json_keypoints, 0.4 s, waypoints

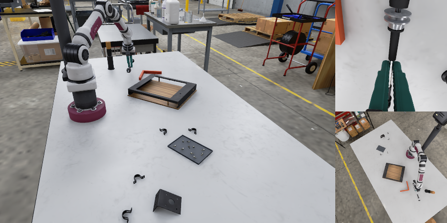R 303 481 46, 8 30 -95, -95 32 2, 6. Camera 53 -998 575, 29 81 -52, 94 -33 1
{"arm": {"points": [292.5, 444.9, 159.8, 314.9, 476.8, 45.5, 290.4, 485.1, 45.9]}}

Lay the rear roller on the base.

{"arm": {"points": [333.3, 294.5, 197.7, 353.2, 322.4, 82.1, 330.8, 333.1, 83.5]}}
